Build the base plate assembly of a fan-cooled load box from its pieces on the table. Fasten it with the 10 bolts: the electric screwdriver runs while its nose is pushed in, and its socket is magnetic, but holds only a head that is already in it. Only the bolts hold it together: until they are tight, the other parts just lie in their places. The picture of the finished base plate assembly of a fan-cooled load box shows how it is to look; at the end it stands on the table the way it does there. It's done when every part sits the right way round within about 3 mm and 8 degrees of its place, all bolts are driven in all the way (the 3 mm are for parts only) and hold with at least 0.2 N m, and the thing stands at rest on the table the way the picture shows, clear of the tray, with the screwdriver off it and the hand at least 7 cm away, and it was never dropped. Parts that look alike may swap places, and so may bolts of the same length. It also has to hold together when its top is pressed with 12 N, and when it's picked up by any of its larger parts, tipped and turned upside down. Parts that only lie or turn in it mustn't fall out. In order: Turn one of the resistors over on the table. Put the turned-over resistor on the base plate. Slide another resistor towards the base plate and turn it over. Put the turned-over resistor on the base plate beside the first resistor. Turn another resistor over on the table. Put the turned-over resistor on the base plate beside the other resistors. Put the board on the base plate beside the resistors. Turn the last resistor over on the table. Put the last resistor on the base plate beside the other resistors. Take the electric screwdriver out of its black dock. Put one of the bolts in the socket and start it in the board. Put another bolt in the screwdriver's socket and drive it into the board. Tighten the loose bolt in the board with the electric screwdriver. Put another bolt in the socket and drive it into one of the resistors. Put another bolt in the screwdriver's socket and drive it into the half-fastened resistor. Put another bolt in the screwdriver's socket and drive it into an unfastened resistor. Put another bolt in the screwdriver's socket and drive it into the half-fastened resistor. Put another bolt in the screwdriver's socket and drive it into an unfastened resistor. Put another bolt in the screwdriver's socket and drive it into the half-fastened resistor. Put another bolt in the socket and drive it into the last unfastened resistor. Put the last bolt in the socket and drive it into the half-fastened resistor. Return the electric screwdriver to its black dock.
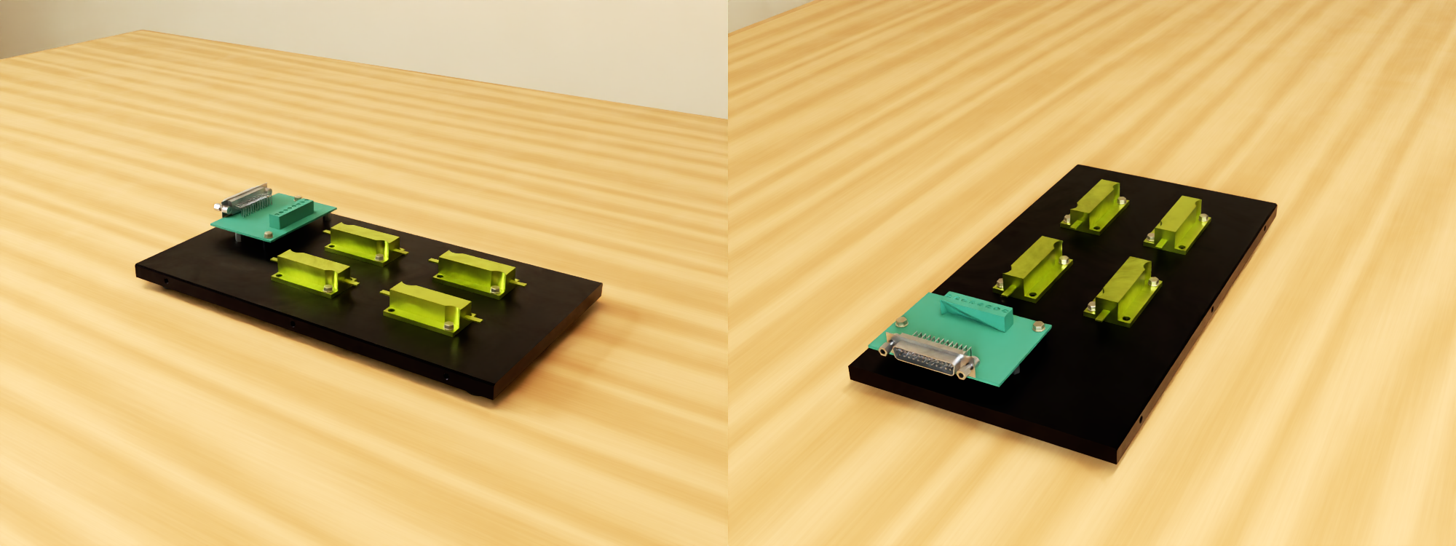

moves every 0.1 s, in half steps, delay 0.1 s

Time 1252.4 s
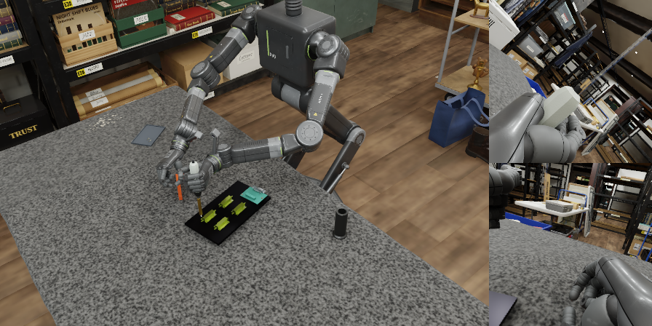C538 R426767563511582444430467437002t517535606i518559608m507544574r490540566l479539559e451720681 L435735536407495463463514592000t534435602i520459564m506461565r490465561l478467558e545734587

Lr499492495
L500496502
hold
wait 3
Lr500492494
hold
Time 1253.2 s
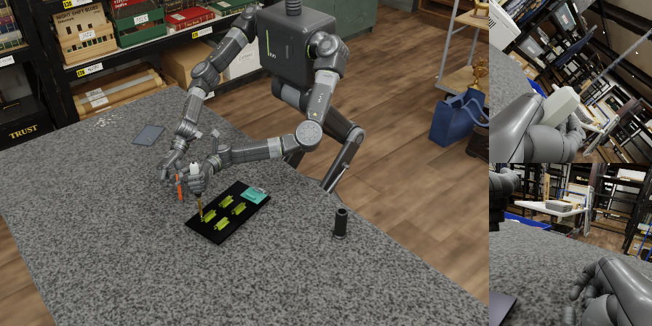C538 R426767563511582444430467437002t517535606i518559608m507544574r490540566l479539559e451720681 L435736536407496462462514591000t534435602i520459564m506461565r490465561l478467558e545735587

hold
Li501494494
hold
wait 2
Lr498492495
hold
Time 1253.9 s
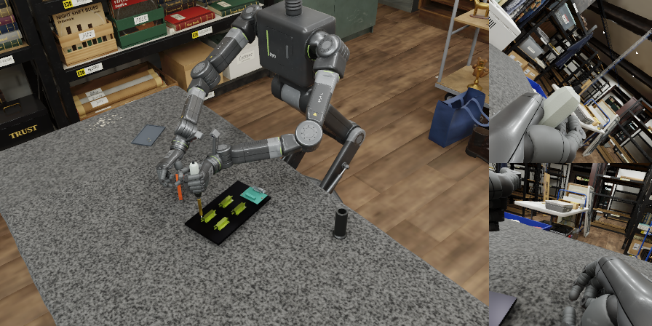C538 R426767563511582444430467437002t517535606i518559608m507544574r490540566l479539559e451720681 L435736536407496462462514591000t534435602i521459564m506461565r491465560l478467558e545735587

hold
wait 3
Lr499492494
hold
hold
hold
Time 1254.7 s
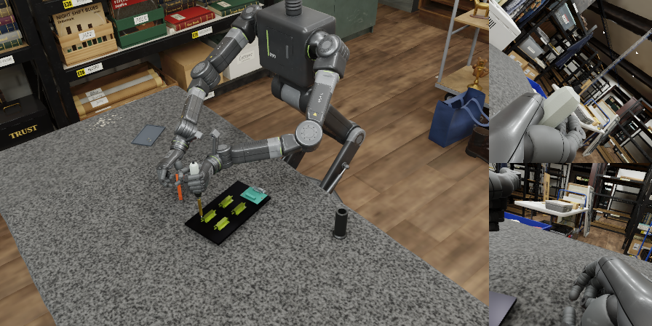C538 R426767563511582444430467437002t517535606i518559608m507544574r490540566l479539559e451720681 L435736536407496462462514591000t534435602i521459564m506461565r490465560l478467558e545735587

hold
hold
Li500493493
hold
Lm499492495
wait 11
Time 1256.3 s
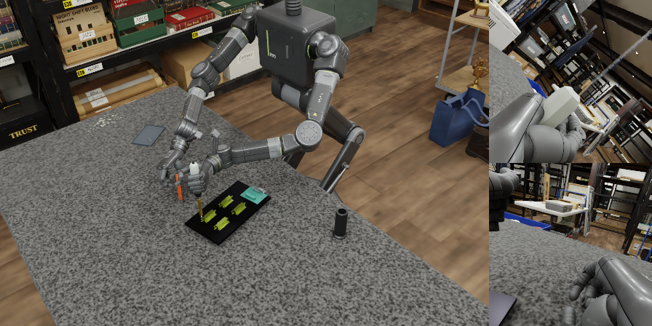C538 R426767563511582444430467437002t517535606i518559608m507544574r490540566l479539559e451720681 L435736536407496462462514591000t534435602i520459564m505461565r490465560l478467558e545735587

Lm500492495
Lr500492495
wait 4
Lr499492495
hold
hold
Lr498492494
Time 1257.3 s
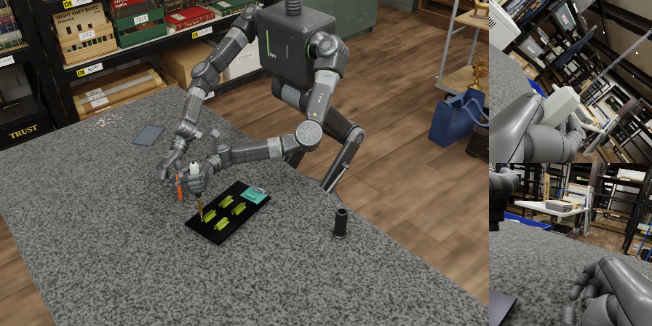C538 R426767563511582444430467437002t517535606i518559608m507544574r490540566l479539559e451720681 L435736536407496462462514591000t534435602i520459564m505461565r491465561l478467558e545735587

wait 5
Lm500491495
hold
hold
Ll500494491
hold
hold
hold
hold
Lr499492495
hold
hold
hold
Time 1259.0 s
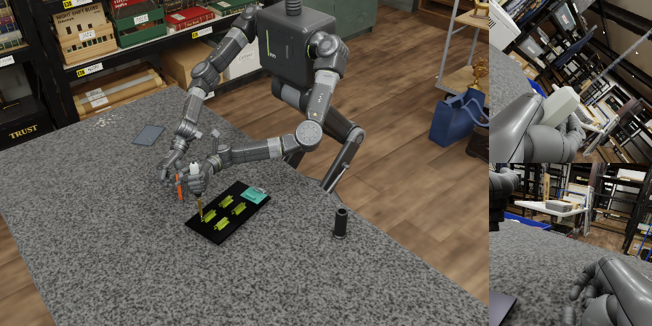C538 R426767563511582444430467437002t517535606i518559608m507544574r490540566l479539559e451720681 L435736536407496462462514591000t534435602i520459564m506461565r490465561l478467558e545735587

hold
hold
hold
hold
Ll500493492
Lm500492495
Lr500492494
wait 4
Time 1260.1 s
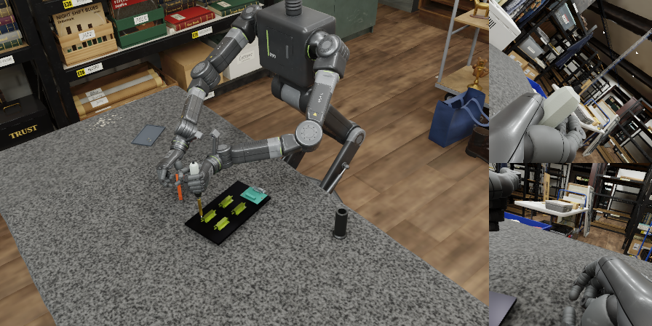C538 R426767563511582444430467437002t517535606i518559608m507544574r490540566l479539559e451720681 L435736536407496462462514591000t534435602i520459564m506461565r491465560l478467558e545735587

hold
Lr498492495
L502498502i501494493
L502500502e499494496
L502502502
L502502502
L500502502
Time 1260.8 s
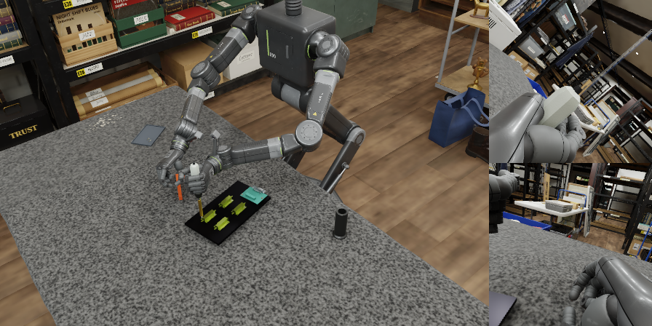C538 R426767563511582444430467437002t517535606i518559608m507544574r490540566l479539559e451720681 L435737536407495462462514591000t534435602i521459564m506461565r490465561l478467558e545734587

L500502502
L500500502m499492495r499492494
hold
L503502504i500493493
L505502503
L505502505
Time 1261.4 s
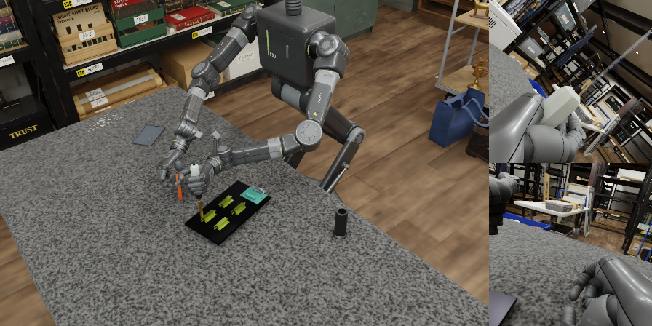C538 R426767563511582444430467437002t517535606i518559608m507544574r490540566l479539559e451720681 L436737536407496463462515591000t534435602i521459564m505461565r490465560l478467558e545734587

hold
hold
L500502502
hold
L500500502
hold
Li500493494
hold
Lm500492495
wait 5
Lr499492495
hold
Li501494493
hold
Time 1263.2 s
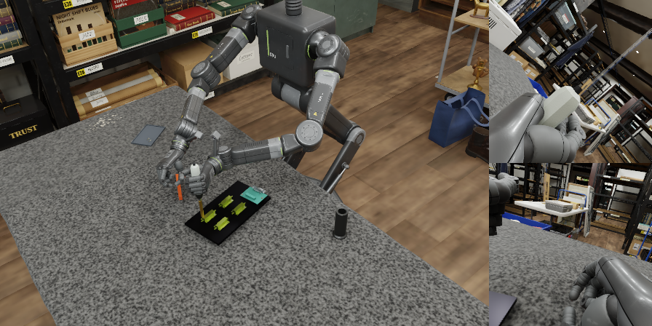C538 R426767563511582444430467437002t517535606i518559608m507544574r490540566l479539559e451720681 L436737535407496462462515591000t534435602i520459564m505461565r490465561l478467558e545734587

hold
hold
hold
hold
hold
hold
hold
Lr499492494
hold
hold
Li500493493
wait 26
Lr498492495
hold
Ll500494491
hold
hold
hold
hold
Lr499492494
hold
hold
hold
Lr499492495
hold
hold
hold
hold
Ll501493492
hold
hold
hold
hold
Ll500494492
Lr500492494
hold
hold
hold
Lr499492495
hold
L499500504m500491496r498492495
L497500505
L495502505l500494492
hold
L497502505
L497494505m499492495
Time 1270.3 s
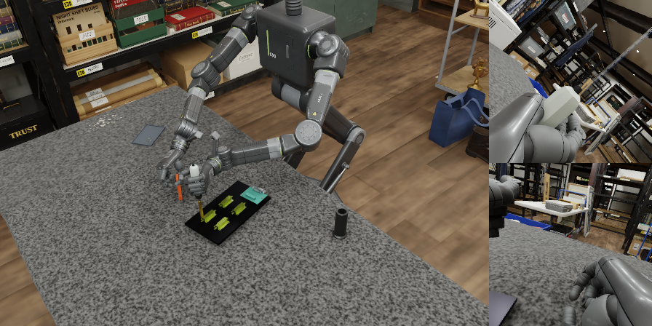C538 R426767563511582444430467437002t517535606i518559608m507544574r490540566l479539559e451720681 L435738536407497463462515592000t534435602i520459564m506461565r490465561l478467558e545735587

L497492505
hold
Lr499492494l500494492
L504494501
L506494501
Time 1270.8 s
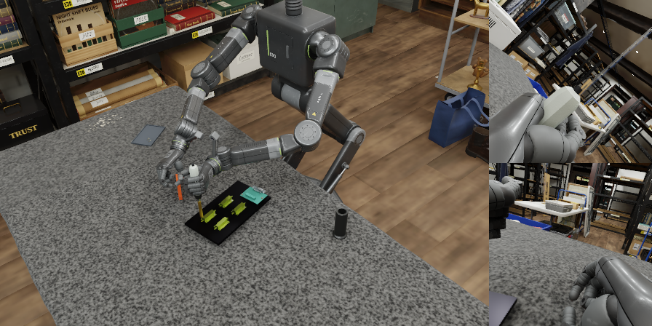C538 R426767563511582444430467437002t517535606i518559608m507544574r490540566l479539559e451720681 L435738536407497463462515591000t534435602i520459564m505461565r490465561l478467558e544734588

hold
Lm500492495
hold
hold
hold
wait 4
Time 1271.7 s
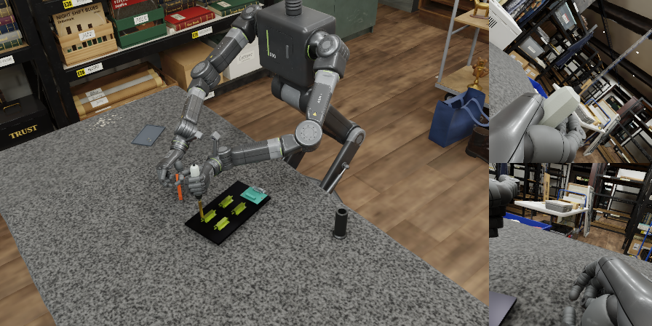C538 R426767563511582444430467437002t517535606i518559608m507544574r490540566l479539559e451720681 L435738536407496462462514591000t534435602i520459564m505461565r490465561l478467558e545735587

L501500504
L503504504
L503508504
L501506504i501494494m500492494
L501506504
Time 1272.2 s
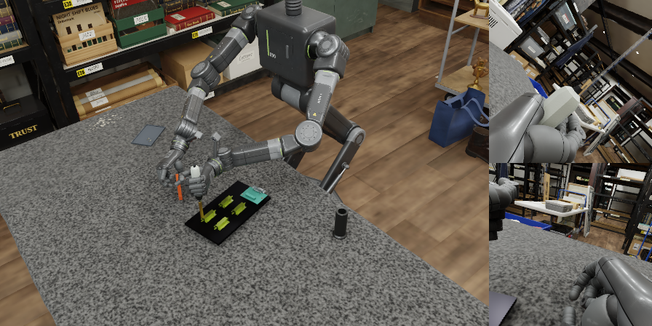C538 R426767563511582444430467437002t517535606i518559608m507544574r490540566l479539559e451720681 L436739536407496462462515591000t534435602i520459564m505461565r490465561l478467558e545735588

L501508504
L500510502
L501512504
Lm500492495
L503508504l500493492
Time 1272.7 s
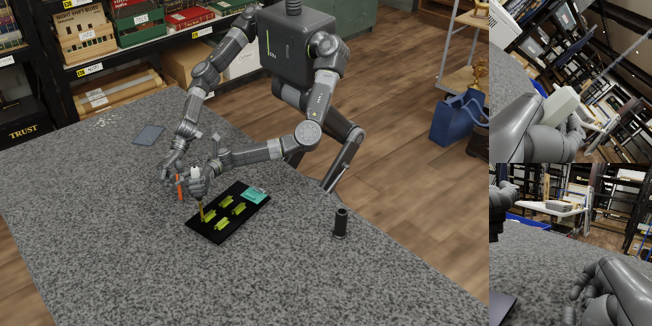C538 R426767563511582444430467437002t517535606i518559608m507544574r490540566l479539559e451720681 L435740536407496462462515591000t534435602i521459564m506461565r490465560l478467558e545735588

L502508502
L502510502r499492495
hold
hold
L503508504
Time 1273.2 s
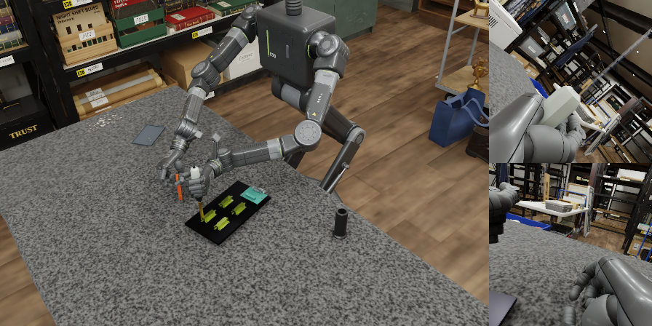C538 R426767563511582444430467437002t517535606i518559608m507544574r490540566l479539559e451720681 L435740536407496462462515591000t534435602i521459564m506461565r491465561l478467558e544735588

hold
hold
L503508504i500493493r499492494
hold
hold
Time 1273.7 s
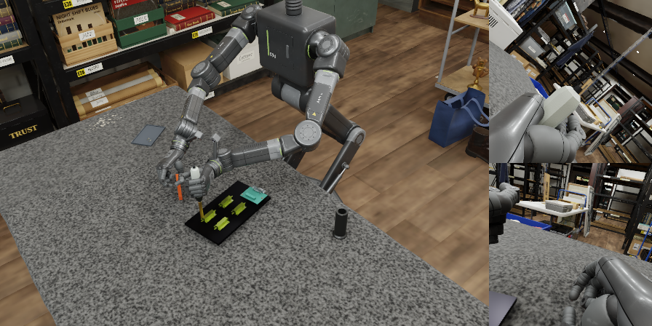C538 R426767563511582444430467437002t517535606i518559608m507544574r490540566l479539559e451720681 L435740536407496462462515591000t534435602i521459564m506461565r491465561l478467558e544735588

Lm499491495
hold
hold
hold
L503508504
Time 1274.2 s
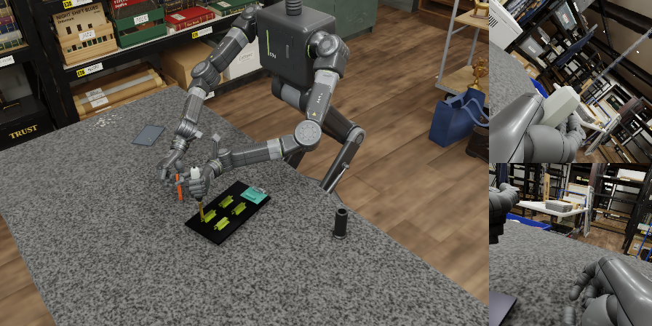C538 R426767563511582444430467437002t517535606i518559608m507544574r490540566l479539559e451720681 L435740536407496462462515591000t534435602i521459564m505461565r491465561l478467558e544735588

L503510504
hold
hold
hold
hold
